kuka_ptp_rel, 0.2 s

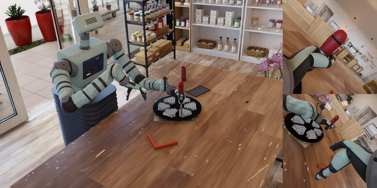R joints 71 49 -36 110 94 -101 60, 541 -100 217, 1 0 -100, 82 57 1, 81, tips 13 -11 103, 18 87 105, 3 89 105. L joints 47 12 -9 78 33 -25 93, 723 71 178, 50 -87 0, -86 -50 8, 0, tips 30 -54 86, 17 -31 58, 4 -30 57. Torso joints 184. Base. Camera 1442 -1170 1007, -55 68 -48, 80 60 -7

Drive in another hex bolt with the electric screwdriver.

L: PTP_REL {A1 0.08, A2 0.07, A3 0.12, A4 0.22, A5 0.11, A6 -0.35, A7 0.13}
